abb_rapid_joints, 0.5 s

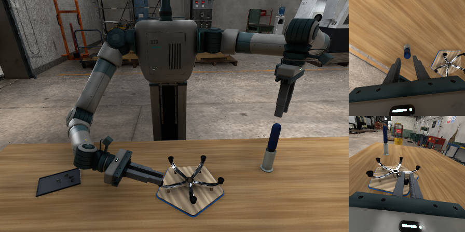R joints 33 27 -36 84 -74 56 -70, 654 -28 80, 17 95 -25, 98 -17 0, 15. L joints 85 65 -71 111 -87 105 -89, 533 405 264, 0 0 -100, 71 -71 0, 40. Torso joints 687. Camera 1173 22 586, -89 1 -46, 2 100 -1
T_ROB_R: MoveAbsJ [32.6,27.3,-36.2,84.3,-74.0,55.5,-70.1], vmax, fine, tool0;
T_ROB_R: g_MoveTo 15.4;
T_ROB_L: MoveAbsJ [85.3,65.1,-70.6,111.0,-86.7,104.8,-89.1], vmax, fine, tool0;
T_ROB_L: g_MoveTo 40.4;
Set_torso [687.2];

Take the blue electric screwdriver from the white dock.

T_ROB_R: MoveAbsJ [32.0,27.6,-35.9,84.0,-73.4,55.9,-71.1], vmax, fine, tool0;
T_ROB_L: MoveAbsJ [85.3,65.0,-70.6,110.9,-86.7,104.8,-89.2], vmax, fine, tool0;
